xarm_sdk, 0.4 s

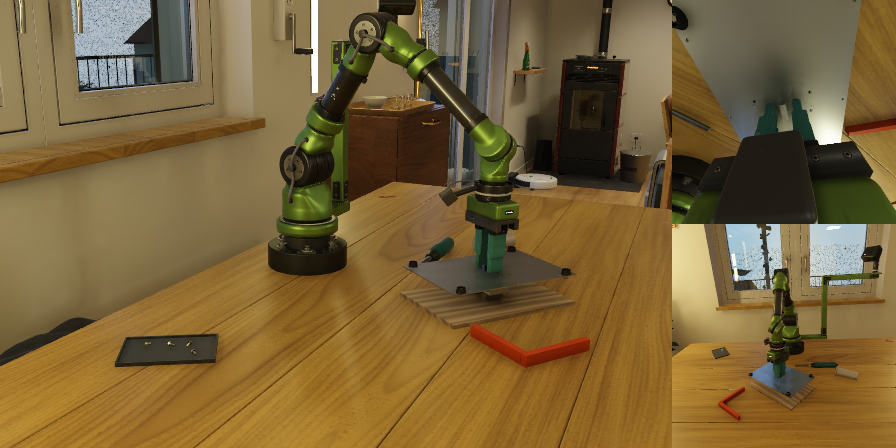R 405 -44 833, 0 0 -100, 79 -62 0, 24. Camera 716 -1305 1244, -43 87 -26, 90 45 1
arm.set_servo_cartesian([404.9, -43.8, 833.2, -179.9, -0.3, 51.8])
arm.set_gripper_position(219)

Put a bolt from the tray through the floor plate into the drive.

arm.set_servo_cartesian([404.2, -45.2, 845.0, -179.9, -0.3, 51.8])
